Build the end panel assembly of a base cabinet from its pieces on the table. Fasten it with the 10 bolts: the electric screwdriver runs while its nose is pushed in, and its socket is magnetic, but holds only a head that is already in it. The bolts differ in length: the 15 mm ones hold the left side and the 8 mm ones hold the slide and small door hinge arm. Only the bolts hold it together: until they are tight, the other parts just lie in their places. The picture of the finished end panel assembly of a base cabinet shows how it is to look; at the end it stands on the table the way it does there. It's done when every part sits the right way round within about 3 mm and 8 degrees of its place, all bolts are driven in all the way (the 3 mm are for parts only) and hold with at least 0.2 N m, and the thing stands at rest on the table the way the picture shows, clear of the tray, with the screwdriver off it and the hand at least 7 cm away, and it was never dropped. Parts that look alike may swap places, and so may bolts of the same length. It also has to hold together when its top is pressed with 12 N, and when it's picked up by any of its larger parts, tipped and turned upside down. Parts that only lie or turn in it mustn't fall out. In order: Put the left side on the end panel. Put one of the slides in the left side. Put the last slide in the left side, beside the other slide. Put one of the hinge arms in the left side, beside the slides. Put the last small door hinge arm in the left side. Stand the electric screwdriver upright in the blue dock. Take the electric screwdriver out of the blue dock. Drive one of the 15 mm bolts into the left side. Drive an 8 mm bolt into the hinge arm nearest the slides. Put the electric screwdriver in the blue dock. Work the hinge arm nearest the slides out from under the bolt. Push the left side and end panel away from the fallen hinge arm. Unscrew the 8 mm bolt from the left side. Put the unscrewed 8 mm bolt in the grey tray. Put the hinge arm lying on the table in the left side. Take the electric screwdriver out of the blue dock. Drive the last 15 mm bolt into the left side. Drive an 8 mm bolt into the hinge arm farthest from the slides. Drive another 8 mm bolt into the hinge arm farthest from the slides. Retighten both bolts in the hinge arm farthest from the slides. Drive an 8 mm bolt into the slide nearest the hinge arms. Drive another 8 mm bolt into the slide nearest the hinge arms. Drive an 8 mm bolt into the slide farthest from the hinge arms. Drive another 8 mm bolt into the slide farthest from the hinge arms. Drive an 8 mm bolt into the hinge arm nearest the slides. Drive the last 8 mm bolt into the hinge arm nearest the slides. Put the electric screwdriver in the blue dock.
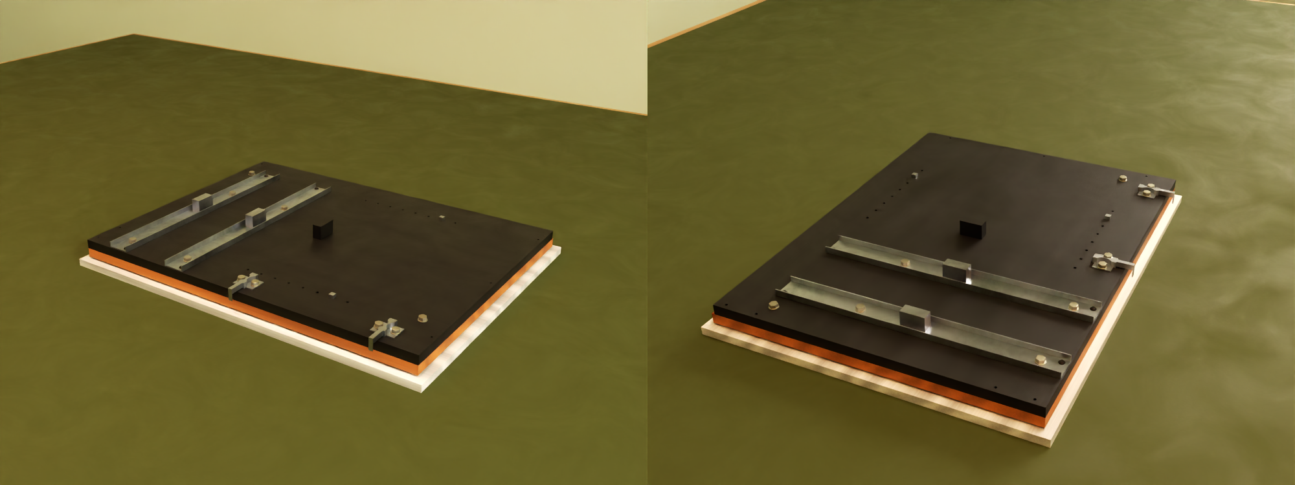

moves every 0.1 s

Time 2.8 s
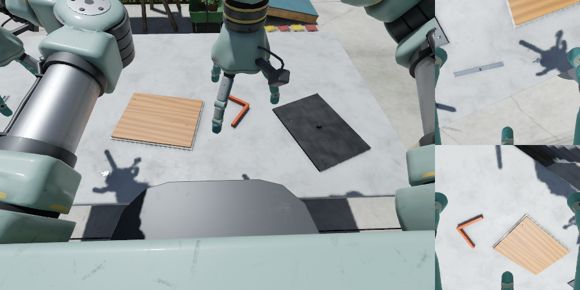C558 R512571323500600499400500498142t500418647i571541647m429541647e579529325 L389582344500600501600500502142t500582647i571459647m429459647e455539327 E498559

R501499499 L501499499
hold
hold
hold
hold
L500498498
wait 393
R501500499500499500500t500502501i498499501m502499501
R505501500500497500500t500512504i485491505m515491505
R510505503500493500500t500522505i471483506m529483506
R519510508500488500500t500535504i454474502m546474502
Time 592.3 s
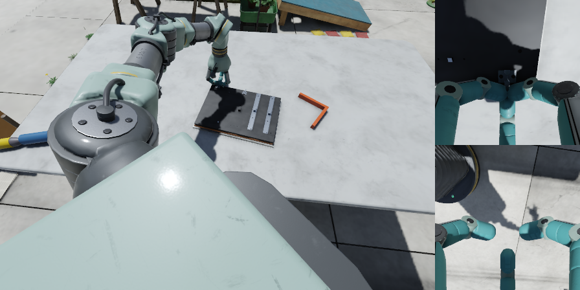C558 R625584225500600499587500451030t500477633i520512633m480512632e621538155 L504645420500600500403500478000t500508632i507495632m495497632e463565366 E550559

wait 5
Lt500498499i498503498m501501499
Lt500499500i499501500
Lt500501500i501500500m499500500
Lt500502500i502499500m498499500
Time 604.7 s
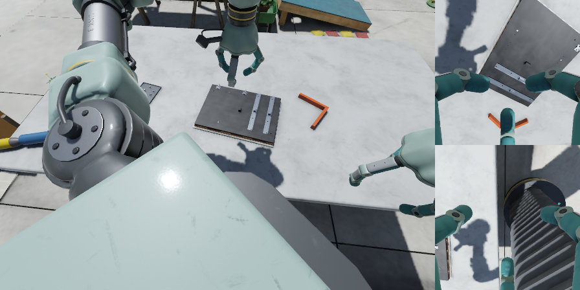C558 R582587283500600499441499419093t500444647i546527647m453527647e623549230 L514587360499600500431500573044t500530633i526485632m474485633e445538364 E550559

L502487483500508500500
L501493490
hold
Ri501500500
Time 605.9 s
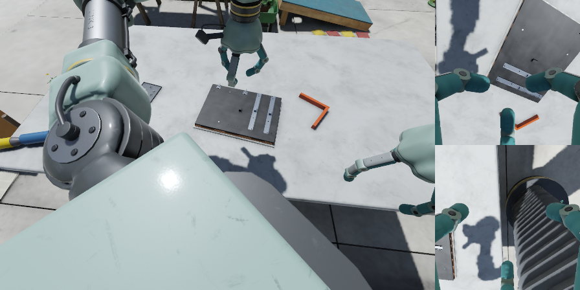C558 R581587284500600500439500421100t500442647i550529647m450529647e621548231 L514584356499600500436499577044t500530633i526485632m474485633e445536365 E550559

B478527519
B470535525
B464542530
B459547534
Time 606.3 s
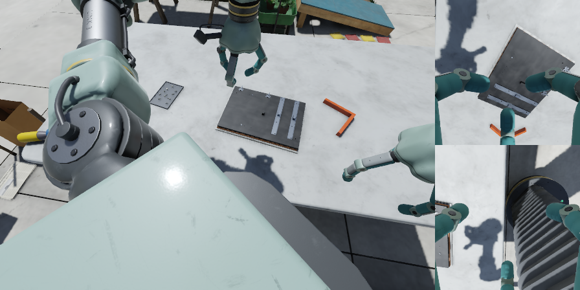C559 R580589286500600500440500420100t500442647i550529647m450529647e617551236 L512586358499600500436499577044t500530633i526485632m474485633e438539366 E550559

B456551536
B455551537
B456550537
B458547535
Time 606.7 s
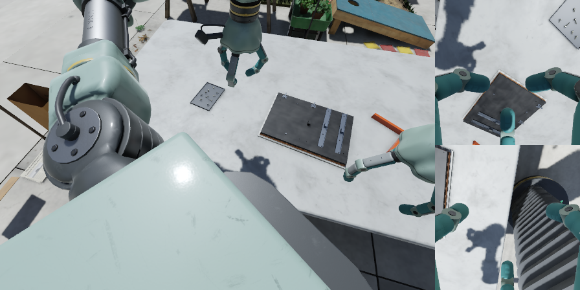C559 R575586288500600500441500419100t500442647i550529647m450529647e618548235 L507584359499600500435500576044t500530633i526485632m474485633e438536365 E550559

B463543531
B469536526
B476528520
B484519513
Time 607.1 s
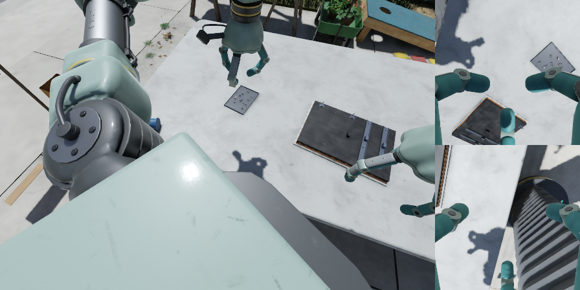C559 R579589285501600500440500420100t500442647i550529647m450529647e621551231 L512586357500600500436500577044t500530633i526485632m474485633e445538365 E550559

B493509506
B497507504
B495513508
B490525515
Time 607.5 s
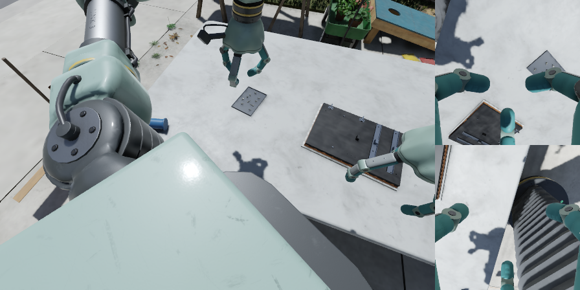C559 R581591284499600500440500420100t500442647i550529647m450529647e621552231 L513587355498600500436499577044t500530633i526485632m474485633e443539364 E550559

B485536521
B481546526
R492497502 B478553530
B476557534
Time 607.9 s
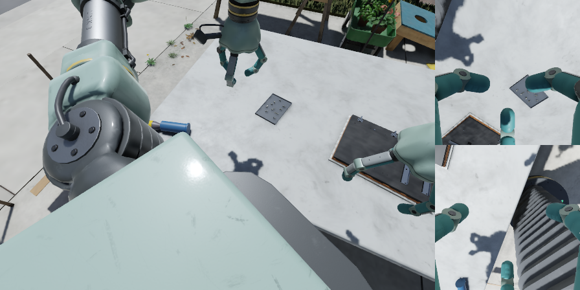C558 R574587290500600500440500420100t500442647i550529647m450529647e616549238 L506584362499600500436500576044t500530633i526485632m474485633e437537369 E550559

B474560535
B474561536
B475559535
B476555533
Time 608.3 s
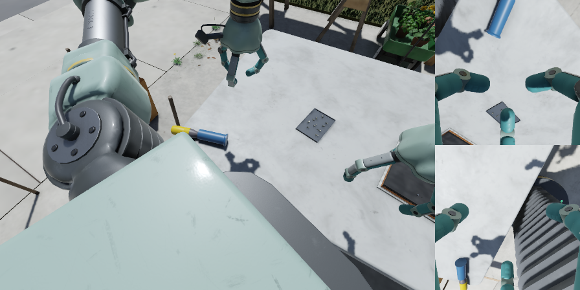C559 R575592283500600500440500420100t500442647i550529647m450529647e613554233 L508590355499600500436500577044t500530633i526485632m474485633e435542364 E550559

B478550529
B482543525
B487533519
B491522513
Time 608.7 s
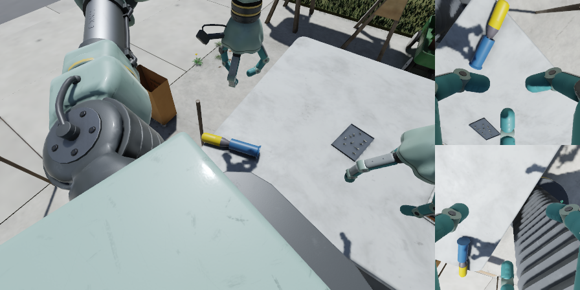C559 R581590283501600500440500420100t500442647i550529647m450529647e623552230 L513587356500600500436500577044t500530633i526485632m474485633e446539363 E550559

B496510506
B499506504
B499512507
B497523513
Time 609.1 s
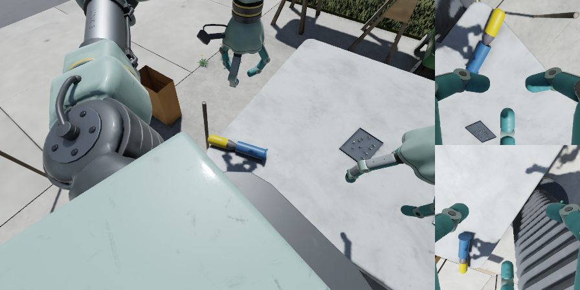C558 R582589282499600500439500421100t500442647i550529647m450529647e621551230 L515586355498600500437499578044t500530633i526485632m474485633e446538365 E550559

B495534518
B493544523
B491551528
B491556532
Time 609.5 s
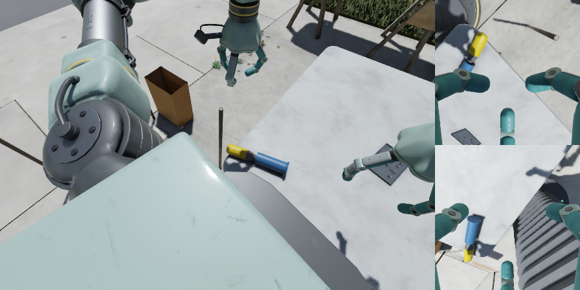C559 R582590284500600500440500420100t500442647i550529647m450529647e621552235 L515587356499600500436500577044t500530633i526485632m474485633e442540366 E550559

B490560533
B490562534
B490561534
B490559533
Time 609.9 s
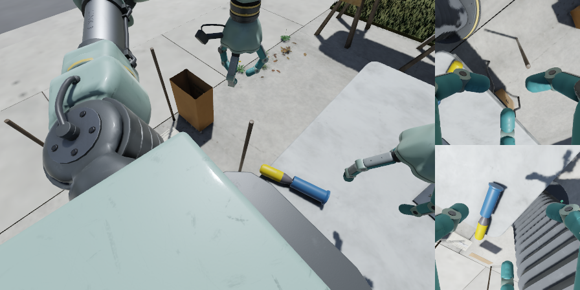C559 R578588283500600500438500421100t500442647i550529647m450529647e616550233 L512586357499600500438500578044t500530633i526485632m474485633e440538367 E550559

B491555530
B492548527
B494540523
B495531517
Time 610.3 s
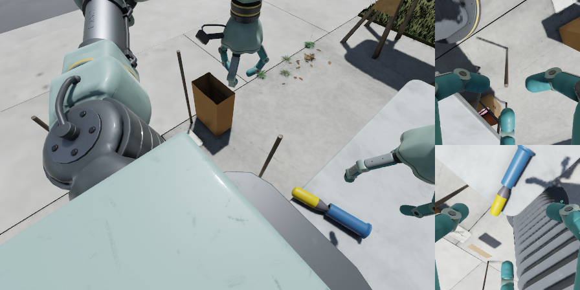C559 R580587285500600499440500420100t500442647i550529647m450529647e622549232 L512585357499600499436500577044t500530633i526485632m474485633e445537365 E550559

B497520511
B499509505
hold
hold
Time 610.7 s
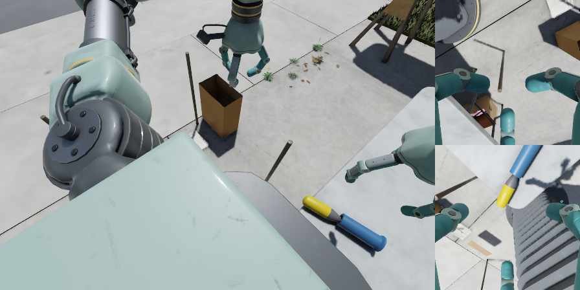C559 R583588285500600500440500420100t500442647i550529647m450529647e624550231 L516585357499600500436500577044t500530633i526485632m474485633e448537365 E550559

hold
hold
hold
hold
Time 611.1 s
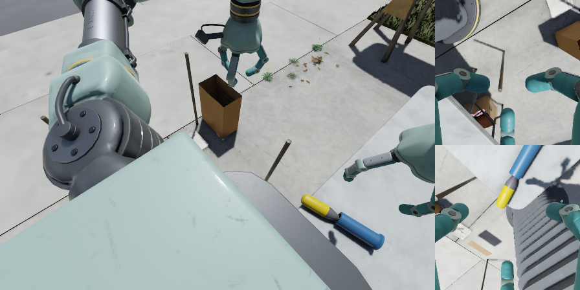C559 R581590282500600500439500421100t500442647i550529647m450529647e621552229 L514588355499600500437500578044t500530633i526485632m474485633e446540364 E550559

hold
hold
hold
hold
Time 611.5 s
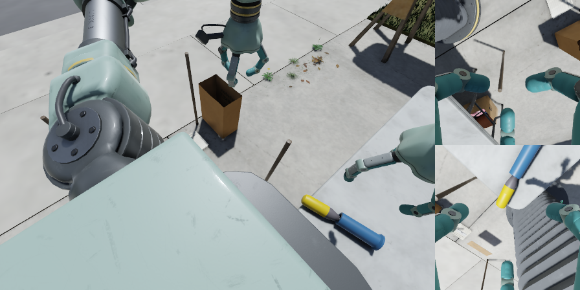C560 R581590282500600500439500421100t500442647i550529647m450529647e621552229 L515588355499600500437500578044t500530633i526485632m474485633e446540364 E550559

L499498499
hold
hold
hold
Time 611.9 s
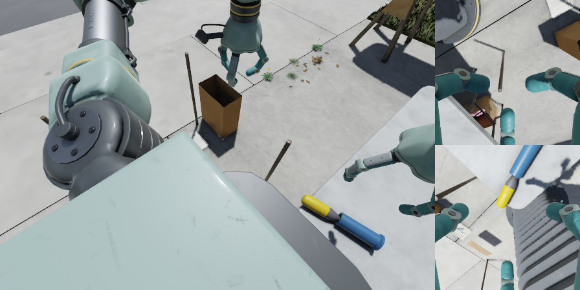C560 R581590282500600500439500421100t500442647i550529647m450529647e621552229 L515587355499600500437500578044t500530633i526485632m474485633e446540364 E550559

hold
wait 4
E493500
E472500
E439500
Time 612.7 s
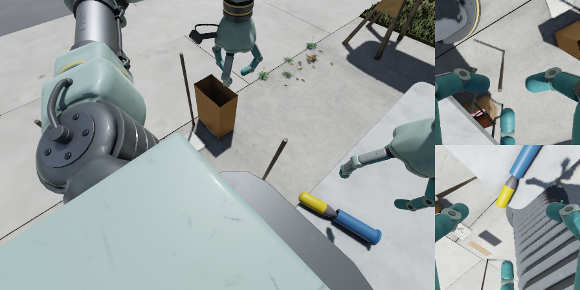C560 R580590284500600500441500419100t500442647i550529647m450529647e621552232 L511587356499600500435500576044t500530633i526485632m474485633e443540362 E547559

E405500
E378500
E365500
E369500
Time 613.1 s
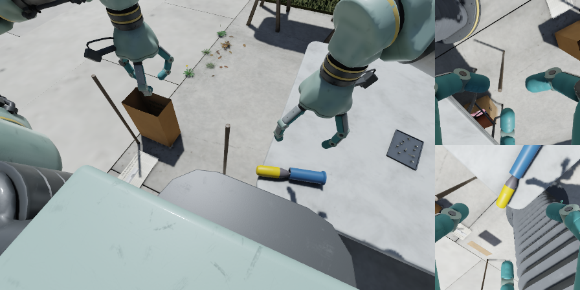C559 R547590313500600500481500402100t500442647i550529647m450529647e607552284 L454587347499600499409500541044t500530633i526485632m474485633e389539324 E519559

E390500
E424500
hold
hold
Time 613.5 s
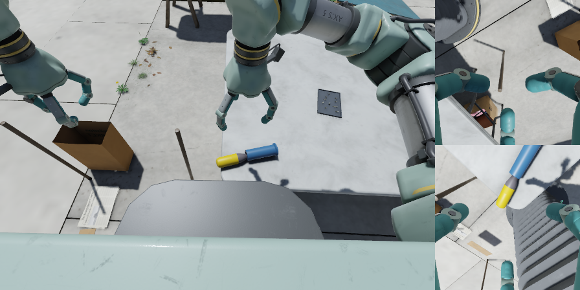C559 R513588327500600500520500402100t500442647i550529647m450529647e580550324 L414585324500600499400500503044t500530633i526485632m474485633e364537278 E501559

hold
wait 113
R501500499t500501500i499500500m501500500
R501503498t500506500i493496500m507496500
R500509498t500512499i485492499m515492499
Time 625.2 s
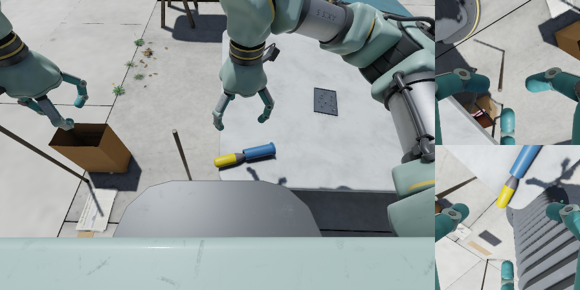C559 R511588328500600500522500403097t500443647i549528647m451528647e578550325 L413585323500600499400500501044t500530633i526485632m474485633e363537275 E500559

R500519497500499500500t500522498i474485496m526485496
R499530497t500522496i474485494m526485494
R499542497500498500500t500493500i509505500m491505500
R498551497t500491501i513507502m488507502
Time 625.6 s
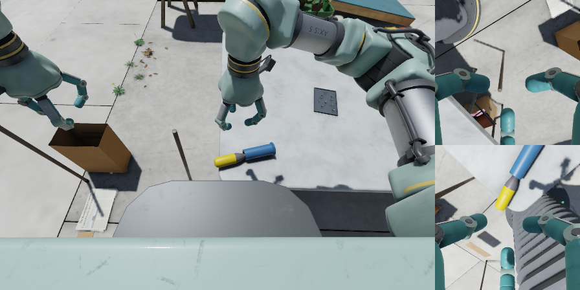C559 R511595327500600500523500403048t500464645i525515643m474515643e578555325 L413585323500600499400500501044t500530633i526485632m474485633e363537275 E500559

R498557496500498500500t500483502i520512503m480512503
R497559495i510506501
R498555495500498500500
R498547495
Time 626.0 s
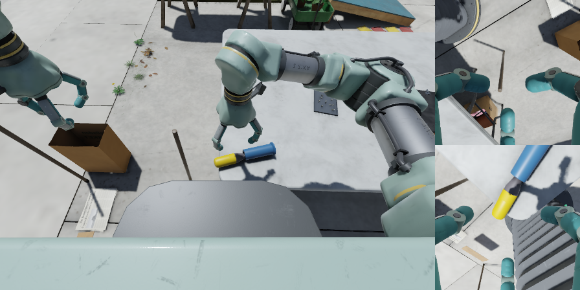C559 R510613326501600499525499403088t500447647i545526647m455526646e578567323 L413585323500600499400500501044t500530633i526485632m474485633e363537275 E500559

R500535496
R500523497501499501500
R501513498
hold
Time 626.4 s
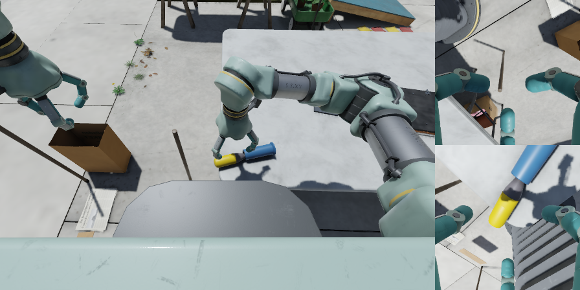C559 R509622326500600500526500403090t500447647i546526647m455527646e579573321 L413585323500600499400500501044t500530633i526485632m474485633e363537275 E500559

hold
hold
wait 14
Rt500504500i497498500m504497500
R501503499t500505500i496498500
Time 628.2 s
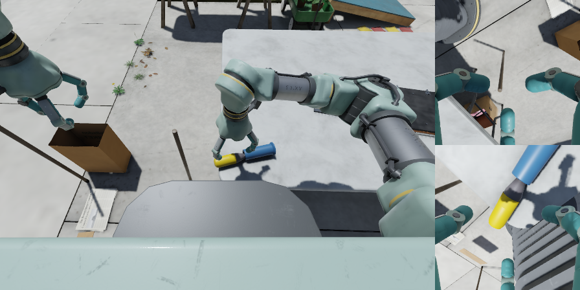C559 R509623326500600500526500404089t500447647i545526647m455526646e579574321 L413585323500600499400500501044t500530633i526485632m474485633e363537275 E500559

R501509498t500509500i493496500m508495500e500502499
R501520498500499500500t500504500i495497500m505497500
R501529499t500516498i480488496m520489496
R501535499t500529492i464479486m535480486e501512496
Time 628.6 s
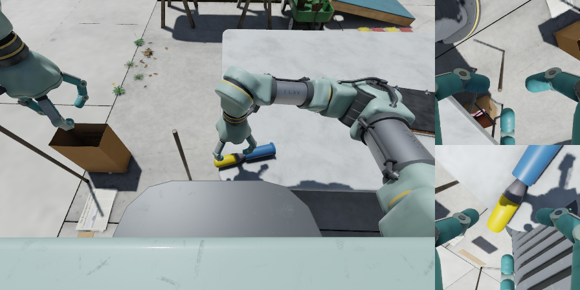C559 R509628326500600500527500404070t500456646i537521646m464521646e579576321 L413585323500600499400500501044t500530633i526485632m474485633e363537275 E500559

R501536500500499500500t500539485i456474475m544475475
R501531499t500493502i510506503m489506503
R502526499t500479507
R502521499m471518513
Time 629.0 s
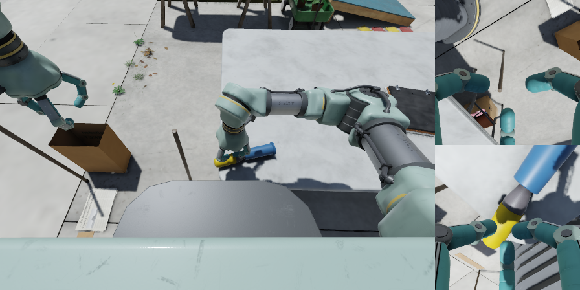C559 R510638326501600500528499404037t500470645i521512643m479512643e579579319 L413585323500600499400500501044t500530633i526485632m474485633e363537275 E500559

R501519499
R501517499
R501516499e499506498
R501513499
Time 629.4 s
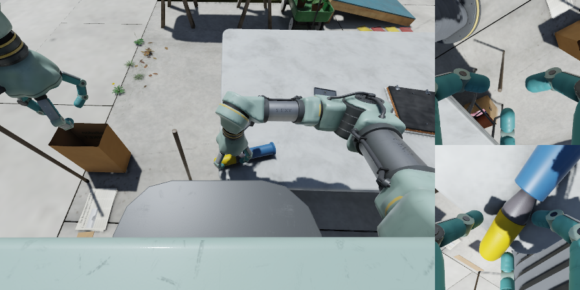C559 R510644326500600500528500404065t500459647i535520647m465521646e579583318 L413585323500600499400500501044t500530633i526485632m474485633e363537275 E500559

R501510499e499499501
hold
Rm499497501
Ri500499500m499496501
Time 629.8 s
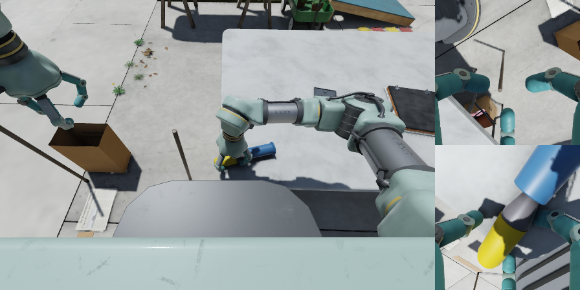C559 R510646326500600500528499404067t500459647i536521647m465523646e579582318 L413584323500600499400500501044t500530633i526485632m474485633e363537276 E500559

hold
Rm500495500
hold
Rm500494500 L501499499
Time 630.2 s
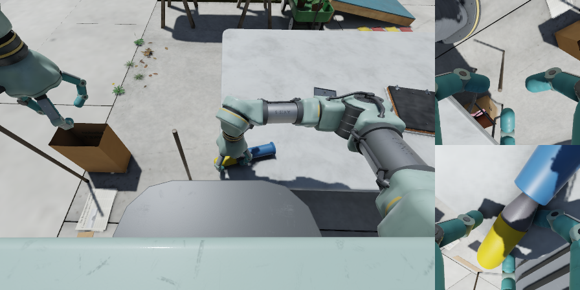C559 R510646326500600499528499404067t500459647i536521647m464522647e579582318 L413584323500600499400500501044t500530633i526485632m474485633e363537275 E500559

R500499501
Rt500504500i497498500m499496500
Rt500506500i496497500m500499500
Ri500499500
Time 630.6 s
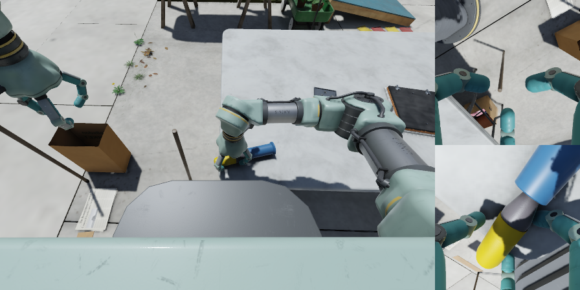C559 R510646326500600499528499404063t500463647i535520647m464522647e579582318 L413585323500600499400500501044t500530633i526485632m474485633e363537275 E500559

Rt500506500i501500500
Rt500506500i501500500
Rt500506500
Rt500506500
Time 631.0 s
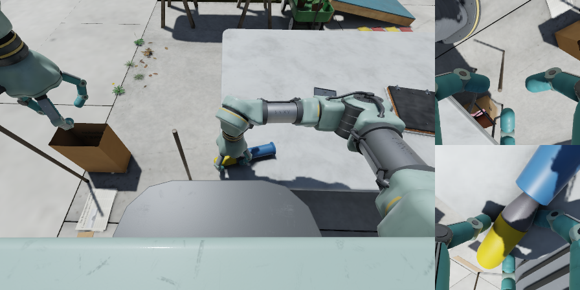C559 R510646326500600500528499404059t500470647i536521647m465522647e579582318 L413585323500600499400500501044t500530633i526485632m474485633e363537275 E500559

Rt500506500
Rt500506500
Rt500502499i497498499m502497499
Rt500505497i493495498m507494498
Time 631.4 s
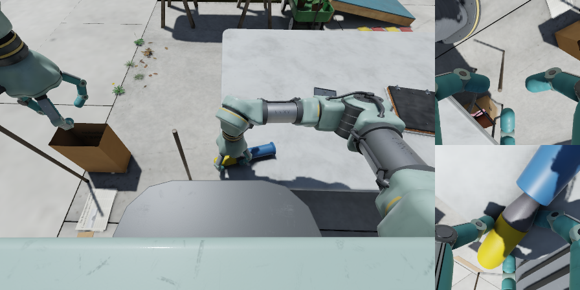C559 R510646326500600500528500404057t500474647i535521647m465523647e579582318 L413585323500600499400500501044t500530633i526485632m474485633e363537275 E500559

Rt500507496i489492497m511491497
Rt500508497i490493498
Rm509492498
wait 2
Ri492493498m506493499
hold
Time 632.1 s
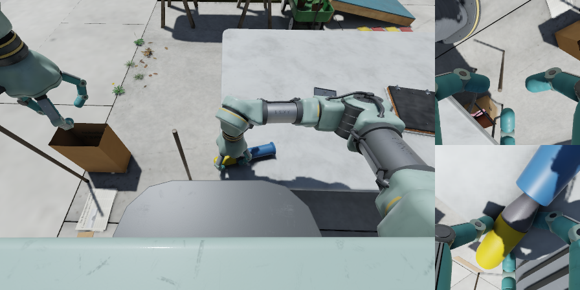C559 R510646326500600500528500404053t500473646i533521646m468521646e579582318 L413585323500600499400500501044t500530633i526485632m474485633e363537275 E500559

hold
hold
Ri493492498
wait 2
Rt500510496i491491497m508492497
Rt500520491i477483491m521484492
Rt500531483i464475480m535476481
Rt500535479i460473474m538474476
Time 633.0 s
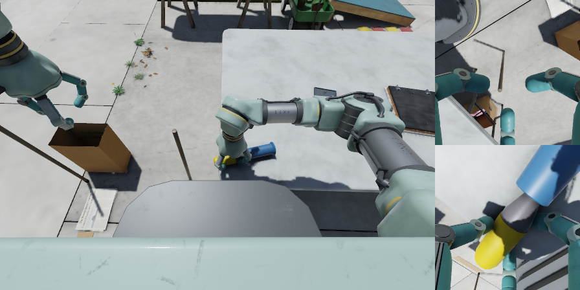C559 R510646326500600500528500404047t500473646i530520646m474519645e579582318 L413585323500600499400500501044t500530633i526485632m474485633e363537275 E500559

Rt500536479i462473475m531476480
Rt500537478i464472476m522476484
Rt500535479i466471476m519476486
Rm519475486
hold
Ri467470476m519475486
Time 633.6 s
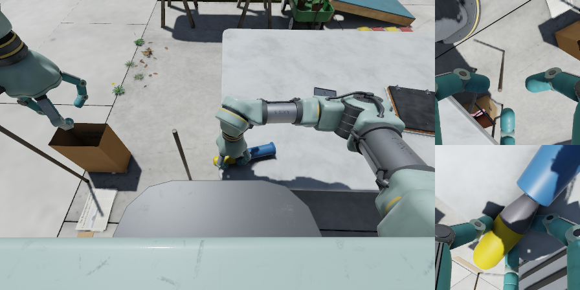C559 R511646330501600500527500404042t500473646i528519645m481518643e581582322 L414584328500600499400500502044t500530633i526485632m474485633e364537281 E500559

Rm518475486
hold
Ri468470477m517475487
hold
Ri469469477m516475488
Rm515475488
Rt501537478
Rt501537478m514475489
Rt501537478i470469477
Rt501537478i470468477m513475489
Rt501537478m512475490
Rt501537478i471468477
Rt501537478m511475490
Rt501537478i471467477
Rt501537478m510475491
Rt501538477i472467477m509475491
Rt501538477
Rt501538477m508475491
Rt501538477
Rt501538477m507474491
Rt501538477i472468478
